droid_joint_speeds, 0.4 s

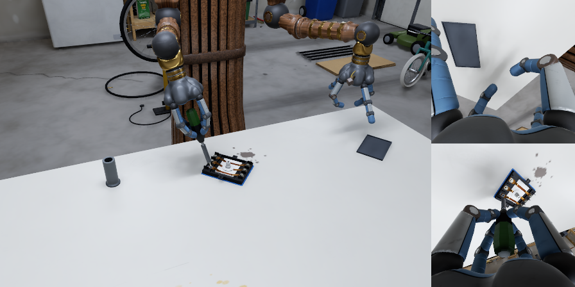R joints 21 -14 -5 113 16 -86 -50, 496 -265 161, 29 23 -93, 77 52 37, 27, tips 0 -23 177, 24 0 178, 0 24 178, -22 1 179. L joints 29 -4 -11 101 -1 -98 62, 491 369 127, 0 0 -100, -16 -99 0, 46, tips 0 33 163, 146 0 158, 0 -33 163, -146 0 157. Torso joints 627. Base. Camera 1401 -571 745, -77 32 -56, 38 93 1

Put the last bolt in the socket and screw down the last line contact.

[-0.01, -0.01, -0.01, -0.04, 0.00, 0.03, 0.00, 0.94, 0.000, 0.000, 0.000, 0.000, 0.000, 0.000, 0.000, 0.000, 0.000, 0.000, 0.000, 0.000, 0.00, 0.00, 0.00, 0.00, 0.00, 0.00, 0.00, 0.76, 0.000, 0.000, 0.000, 0.000, 0.000, 0.000, 0.000, 0.000, 0.000, 0.000, 0.000, 0.000, 0.000, 0.000, 0.000, 0.000]
